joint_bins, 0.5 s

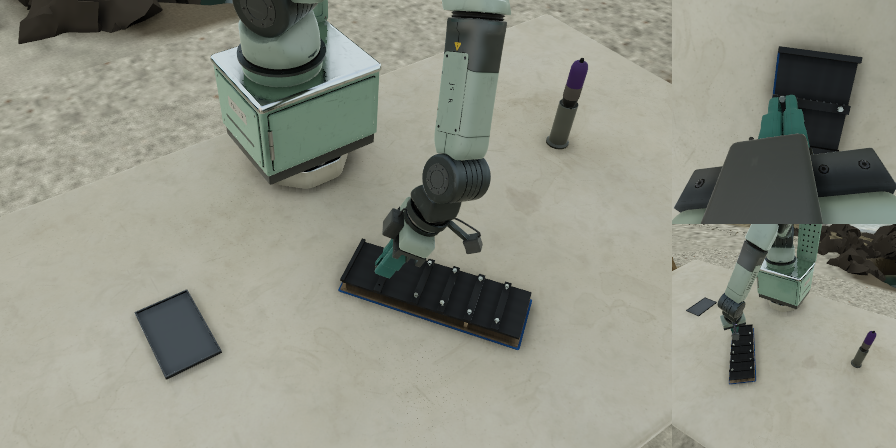R joints -27 57 -29 109 12 35 123, 395 -64 76, -25 -32 -91, -80 61 0, 6. Camera 944 -500 898, -59 36 -72, 53 85 -1

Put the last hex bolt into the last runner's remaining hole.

131 136 131 119 130 130 128 0
